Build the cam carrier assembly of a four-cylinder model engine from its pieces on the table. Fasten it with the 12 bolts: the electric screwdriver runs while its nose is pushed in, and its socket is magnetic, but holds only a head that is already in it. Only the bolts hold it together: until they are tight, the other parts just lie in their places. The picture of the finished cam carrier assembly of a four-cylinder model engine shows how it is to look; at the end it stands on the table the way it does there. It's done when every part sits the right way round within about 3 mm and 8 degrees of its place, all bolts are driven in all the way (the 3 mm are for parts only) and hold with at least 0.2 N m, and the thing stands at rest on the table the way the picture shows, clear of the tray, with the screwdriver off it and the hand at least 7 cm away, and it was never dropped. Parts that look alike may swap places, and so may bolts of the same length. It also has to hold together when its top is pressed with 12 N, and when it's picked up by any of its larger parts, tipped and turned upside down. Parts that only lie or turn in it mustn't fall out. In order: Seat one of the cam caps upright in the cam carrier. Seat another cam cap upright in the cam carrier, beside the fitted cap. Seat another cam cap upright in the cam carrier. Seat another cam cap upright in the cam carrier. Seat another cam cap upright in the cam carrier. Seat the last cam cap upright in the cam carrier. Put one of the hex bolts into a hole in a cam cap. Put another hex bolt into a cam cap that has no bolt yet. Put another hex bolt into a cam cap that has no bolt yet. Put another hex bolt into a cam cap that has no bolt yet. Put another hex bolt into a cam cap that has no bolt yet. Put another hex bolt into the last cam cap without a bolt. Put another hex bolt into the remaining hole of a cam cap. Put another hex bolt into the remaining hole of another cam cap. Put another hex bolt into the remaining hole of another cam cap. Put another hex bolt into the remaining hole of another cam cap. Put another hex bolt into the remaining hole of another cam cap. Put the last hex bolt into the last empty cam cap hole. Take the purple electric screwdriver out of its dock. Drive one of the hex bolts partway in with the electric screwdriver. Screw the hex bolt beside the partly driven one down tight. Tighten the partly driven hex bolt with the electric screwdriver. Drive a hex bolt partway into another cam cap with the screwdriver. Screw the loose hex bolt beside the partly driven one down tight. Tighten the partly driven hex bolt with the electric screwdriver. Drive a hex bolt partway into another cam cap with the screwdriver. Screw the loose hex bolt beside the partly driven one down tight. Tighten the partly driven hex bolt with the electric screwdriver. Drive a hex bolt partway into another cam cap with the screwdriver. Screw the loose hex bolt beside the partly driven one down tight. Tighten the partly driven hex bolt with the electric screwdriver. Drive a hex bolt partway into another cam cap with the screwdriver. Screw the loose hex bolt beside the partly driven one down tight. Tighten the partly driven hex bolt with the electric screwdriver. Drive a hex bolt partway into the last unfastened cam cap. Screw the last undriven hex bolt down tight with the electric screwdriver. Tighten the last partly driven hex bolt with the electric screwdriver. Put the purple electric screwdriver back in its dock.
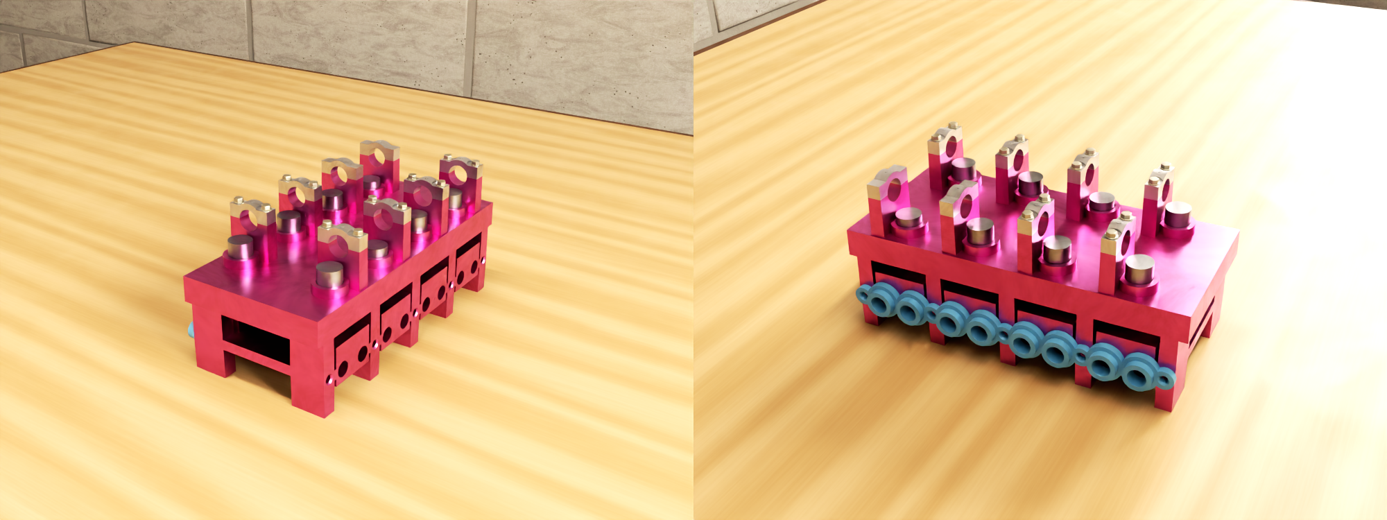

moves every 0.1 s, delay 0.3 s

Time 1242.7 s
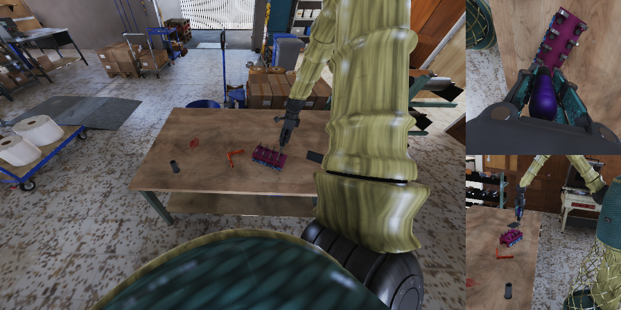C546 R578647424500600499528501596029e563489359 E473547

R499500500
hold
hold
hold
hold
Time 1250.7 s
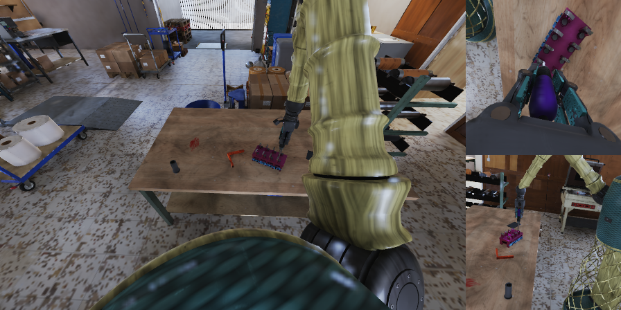C546 R578650424500600500521500598029e548493363 E473547

hold
hold
hold
R500504499
R501501499500500501500
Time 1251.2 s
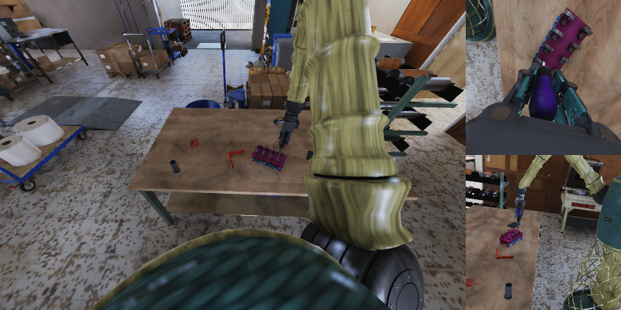C546 R578650424500600500521500598029e548493363 E473547

R500497499
R500492499
R498489496
R495486493
R493490490
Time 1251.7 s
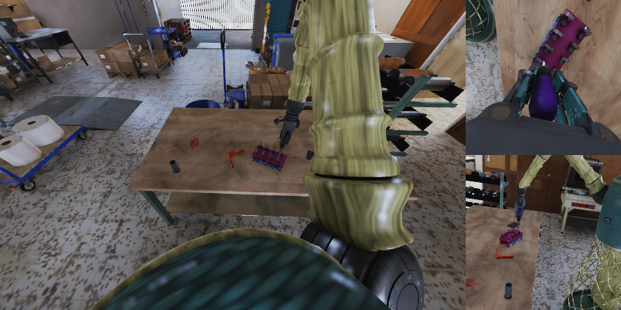C546 R578648423499600500521500598029e548491361 E473547

R493497488
R495502491
R498503495
R499502498
R499500499
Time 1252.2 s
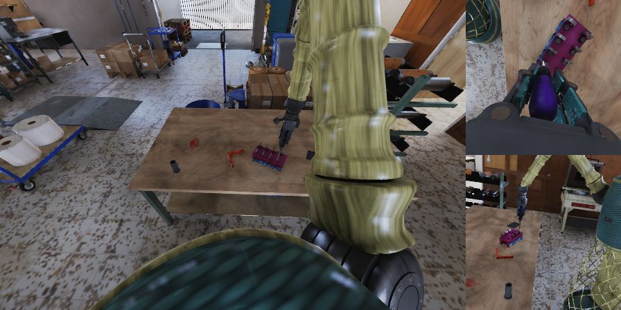C546 R576645419499600500521500598029e547488358 E473547

R499499499
R500500499
hold
R500500499
hold
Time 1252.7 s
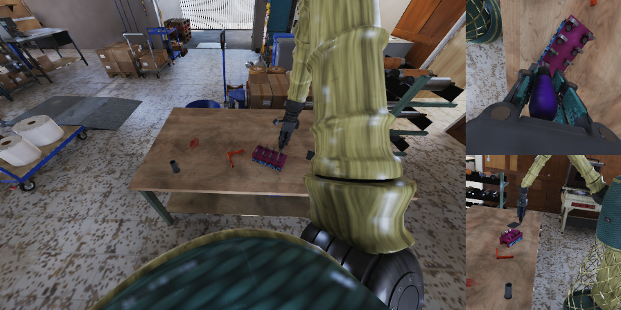C546 R576647418499600500521500598029e547488359 E473547

hold
hold
hold
hold
hold
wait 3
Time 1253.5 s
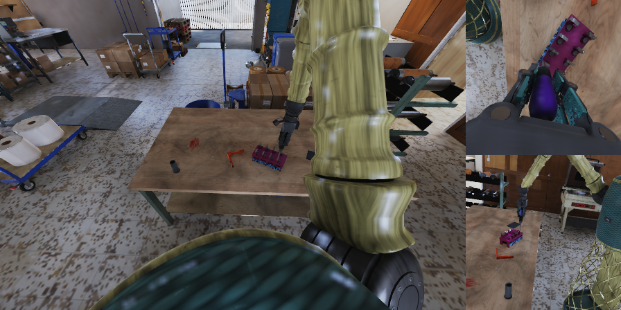C546 R576647418499600500521501598029e547488359 E473547

R499499500
R499501500
R500504499
R500505499
R500505499
hold
R500504500
R500504499
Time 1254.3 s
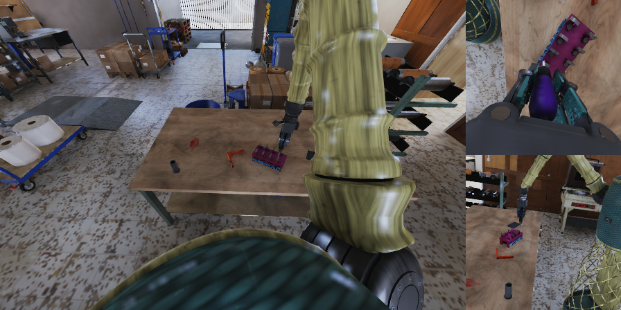C546 R576648419499600500521500598029e547490360 E473547

hold
R500503499
R500504500
hold
R500504499
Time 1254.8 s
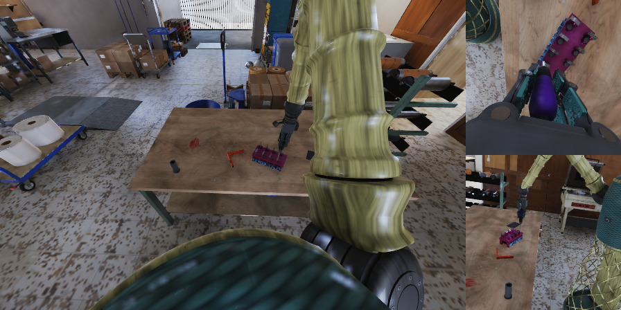C546 R576649419500600500521500598029e548490360 E473547

R500504499
R500504499
hold
R500505499
hold
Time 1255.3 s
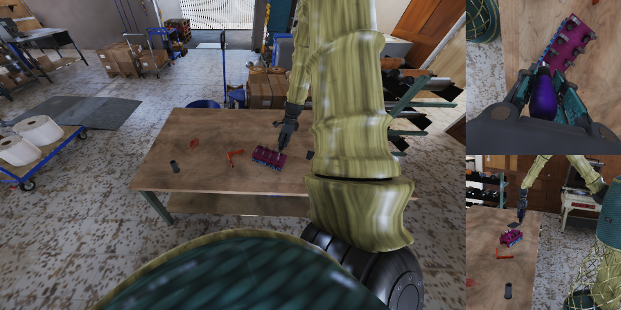C546 R576649419500600500521500598029e548490361 E473547

hold
hold
hold
R500505499
hold
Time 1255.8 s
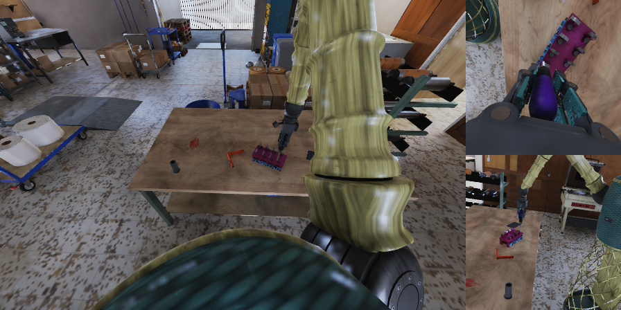C546 R576650419500600500520500598029e548490361 E473547

hold
hold
hold
hold
hold
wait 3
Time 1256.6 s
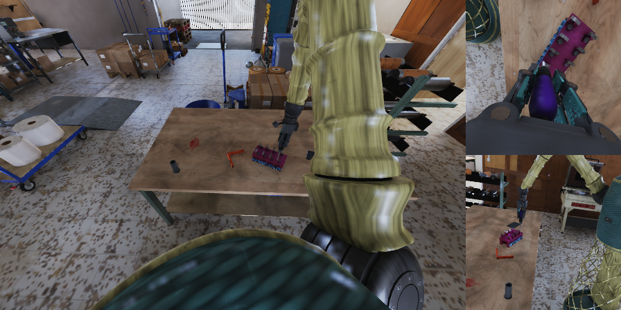C546 R576650419500600500521500598029e548490361 E473547

hold
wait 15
Re479509506
hold
hold
hold
